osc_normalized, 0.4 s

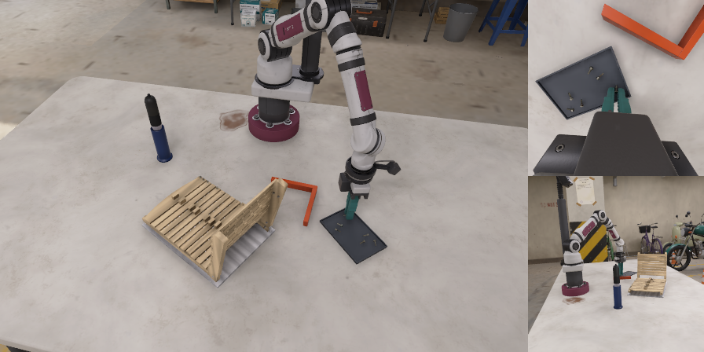R 341 269 15, 0 -1 -100, -97 -25 1, 6. Camera 993 191 765, -69 -16 -70, -22 98 -1

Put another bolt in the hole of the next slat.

[0.017, -0.013, 0.005, 0.000, 0.000, 0.000, 0.91]
